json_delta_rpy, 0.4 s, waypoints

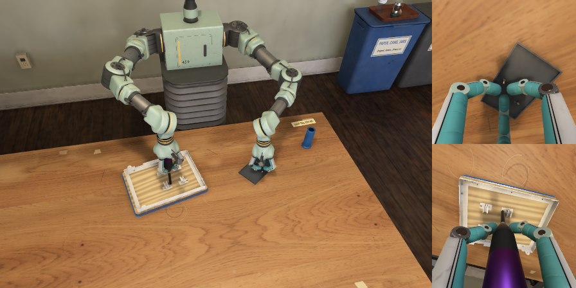R 618 -193 145, 1 -3 -100, -8 -100 3, 24, tips 0 -22 144, 17 9 144, -17 9 144. L 605 215 28, 8 7 -99, 11 -99 -6, 12, tips 0 14 133, 12 -7 132, -12 -7 133. Base. Camera 1464 -190 1165, -67 15 -73, 20 98 2

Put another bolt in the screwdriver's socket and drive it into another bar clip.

{"right": {"position": {"x": -0.4, "y": 0.2, "z": -6.1}, "grip": 0.06, "thumb": {"thumb_x": 2.0, "thumb_y": 25.0, "thumb_z": -15.0}, "index": {"index_x": -31.0, "index_y": -22.0, "index_z": -28.0}, "middle": {"middle_x": 22.9, "middle_y": -12.1, "middle_z": -15.0}}, "left": {"position": {"x": -0.1, "y": -0.1, "z": 0.1}, "index": {"index_x": -0.4, "index_y": 0.6, "index_z": 0.0}, "middle": {"middle_x": -0.4, "middle_y": 0.3, "middle_z": 0.0}}, "base": {"forward": 0.0, "left": -0.1, "turn_left": 0.0}}
